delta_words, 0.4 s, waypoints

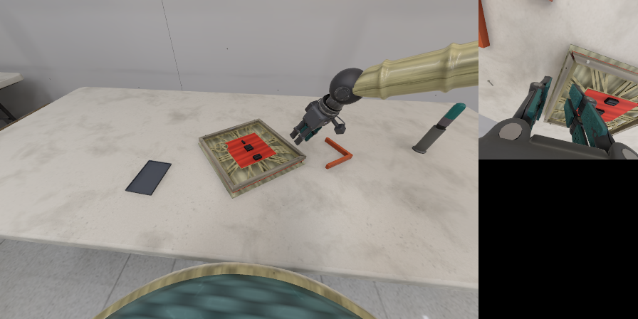R 229 397 533, -22 92 34, -86 -1 -51, 35. Base. Head 6 44. Camera 1259, 0 70 71, 100 0 0

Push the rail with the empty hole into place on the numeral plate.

R left 10 down 26 near 14 tipnear 3 cw 1 tipright 2 B500500500
